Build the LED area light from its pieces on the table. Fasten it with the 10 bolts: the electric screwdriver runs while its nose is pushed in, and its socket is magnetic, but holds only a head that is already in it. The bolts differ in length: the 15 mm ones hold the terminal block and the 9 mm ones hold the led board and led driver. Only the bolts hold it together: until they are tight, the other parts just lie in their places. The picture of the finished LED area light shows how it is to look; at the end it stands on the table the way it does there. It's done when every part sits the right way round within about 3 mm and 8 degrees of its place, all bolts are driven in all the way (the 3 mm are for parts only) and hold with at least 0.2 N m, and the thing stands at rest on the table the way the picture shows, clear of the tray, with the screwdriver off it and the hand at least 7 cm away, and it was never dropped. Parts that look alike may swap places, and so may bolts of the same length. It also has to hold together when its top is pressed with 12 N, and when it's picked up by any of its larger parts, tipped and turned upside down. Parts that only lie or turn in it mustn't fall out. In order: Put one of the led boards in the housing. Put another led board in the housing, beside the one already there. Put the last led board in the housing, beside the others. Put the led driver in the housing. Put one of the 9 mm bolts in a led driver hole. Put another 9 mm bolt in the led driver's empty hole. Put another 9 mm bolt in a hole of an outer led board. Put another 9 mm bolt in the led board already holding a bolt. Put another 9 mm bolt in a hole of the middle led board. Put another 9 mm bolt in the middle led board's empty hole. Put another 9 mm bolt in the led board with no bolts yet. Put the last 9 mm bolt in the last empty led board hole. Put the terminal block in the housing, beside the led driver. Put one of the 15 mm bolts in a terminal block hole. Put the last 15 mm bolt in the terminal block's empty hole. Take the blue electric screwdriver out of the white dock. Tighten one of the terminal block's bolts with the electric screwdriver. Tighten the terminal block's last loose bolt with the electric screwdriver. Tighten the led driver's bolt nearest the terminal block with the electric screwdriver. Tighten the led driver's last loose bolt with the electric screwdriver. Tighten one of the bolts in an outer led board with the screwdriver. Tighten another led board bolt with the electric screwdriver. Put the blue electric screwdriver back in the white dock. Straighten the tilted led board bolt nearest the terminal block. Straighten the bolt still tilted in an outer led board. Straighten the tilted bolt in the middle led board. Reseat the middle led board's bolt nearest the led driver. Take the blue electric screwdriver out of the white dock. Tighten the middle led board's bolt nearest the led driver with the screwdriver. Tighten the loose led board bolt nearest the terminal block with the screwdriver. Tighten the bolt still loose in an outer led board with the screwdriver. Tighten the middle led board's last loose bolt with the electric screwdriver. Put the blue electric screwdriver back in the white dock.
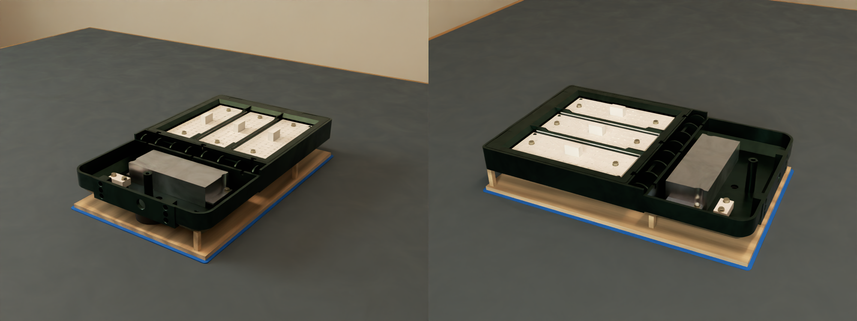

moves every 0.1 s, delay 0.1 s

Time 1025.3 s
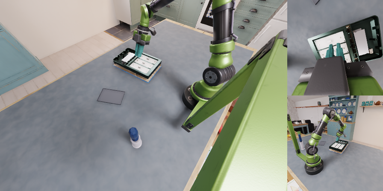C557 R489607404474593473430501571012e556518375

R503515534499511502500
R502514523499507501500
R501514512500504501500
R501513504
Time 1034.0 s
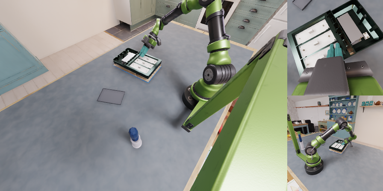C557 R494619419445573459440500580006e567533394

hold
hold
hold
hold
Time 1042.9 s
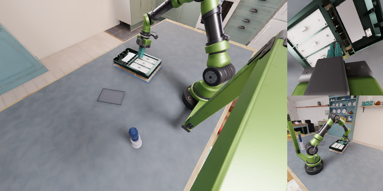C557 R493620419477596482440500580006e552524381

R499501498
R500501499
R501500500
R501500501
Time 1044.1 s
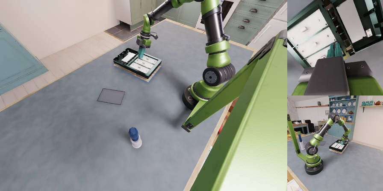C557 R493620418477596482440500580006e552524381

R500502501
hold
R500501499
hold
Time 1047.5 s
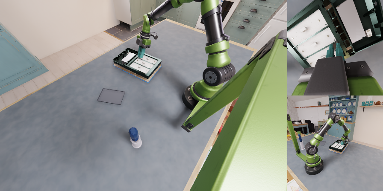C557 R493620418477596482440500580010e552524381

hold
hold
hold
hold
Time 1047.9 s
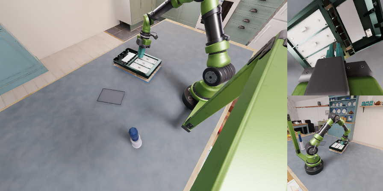C557 R492620419477596482440500580010e552524381

hold
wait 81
R500496500
R500491500
R502487498500504500500
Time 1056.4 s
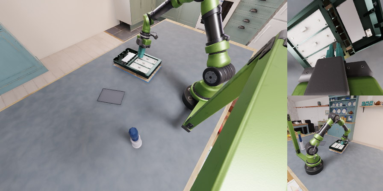C557 R493620418477596482440500580010e552524381

R506484496500510500504
R512487494501518500500
R517493491501526501500
R519496488501531502497
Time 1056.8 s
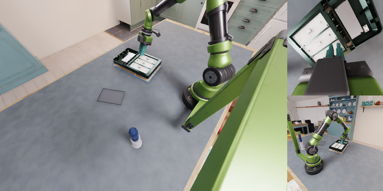C557 R495614417475596487452500588014e555519376

R521496489501532502500
R521496488500532503500
R522496488499532504500
R521498489499530505500
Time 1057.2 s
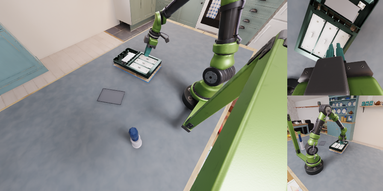C557 R504612412468595501497497600011e561510363

R520501490499527506500
R514506492499519504500
R507511496499509502500
R502509499500503501500
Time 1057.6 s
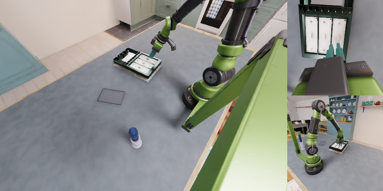C557 R512613408464592514535500594011e566506354

R501504500
hold
hold
hold
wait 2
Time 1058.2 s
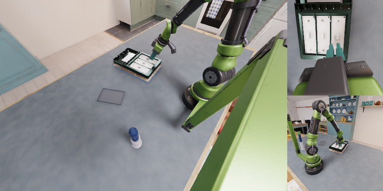C557 R512615407463592515538500593011e566507355

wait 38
R500500500500500501500
R501501499502499505500
R503503498503499510500
R504503498504499512500
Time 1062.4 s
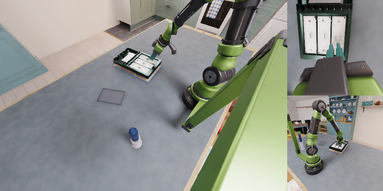C557 R512615407459590516537500593011e567506355

R505503499505499512500
R505502499505498512500
R505502498504498512500
R504502499504499511500
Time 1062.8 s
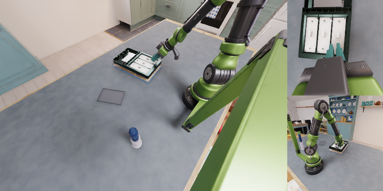C557 R515617406443580520535501594011e575507359

R503503501504500507500
R502503501502500504500e497502504
R501503500
R500503501
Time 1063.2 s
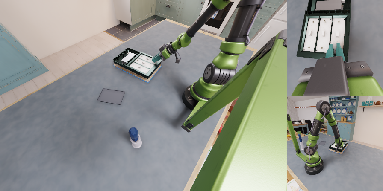C557 R516618406436573523534501594011e577508363

Re496501501
R500502501
hold
hold
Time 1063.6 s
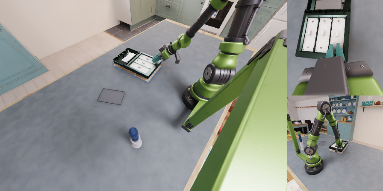C557 R516619406436573523534501594011e576509364

R500500500501500500489
hold
hold
hold
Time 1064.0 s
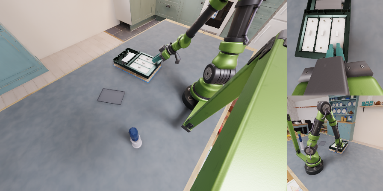C557 R516619406436573524534500594007e576509364

hold
hold
hold
hold
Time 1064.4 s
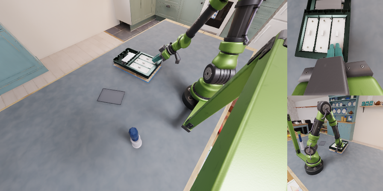C557 R516619406436573524534500594006e576509364

hold
hold
hold
hold
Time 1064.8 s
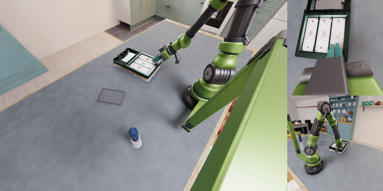C557 R516619406436573524534500594006e576509364

R500500500499500499500
R500500499498500497500
R500499499498500494500
R499500499497499492500
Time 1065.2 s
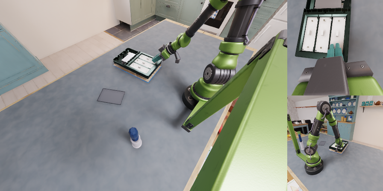C557 R516619406438575522535501594006e576508363

R499501500497500491500
R499501501497500491500
R499500501497500492500
R499500501497500492500
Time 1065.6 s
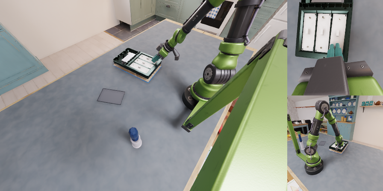C557 R515619406448584518534500594006e574508361

R499501501497501492500
R499501501497501492500
R500501501497500492500
R500501500497500491500
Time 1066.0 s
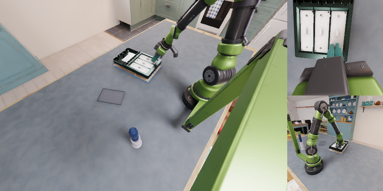C557 R515619407458590515534501594006e568507359

R500501500497500491500
R500501499497500492500
R500500499498500493500
R500500499499501495500
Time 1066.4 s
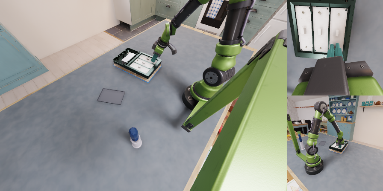C557 R515620407470595510534500594006e563508357

hold
hold
hold
hold
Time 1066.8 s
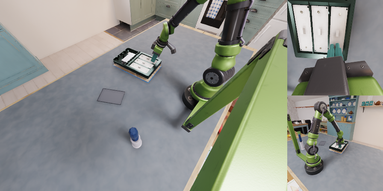C557 R515620407473596510535500594006e561508357

hold
hold
hold
hold
hold
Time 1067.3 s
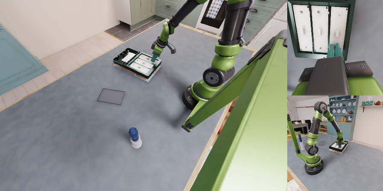C557 R515620407473596510535500594006e561508357

hold
hold
hold
hold
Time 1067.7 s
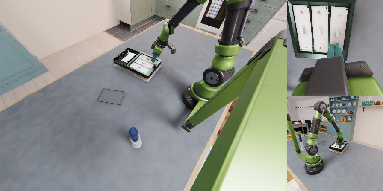C557 R515620407473596510535500594006e561508357

hold
hold
hold
hold
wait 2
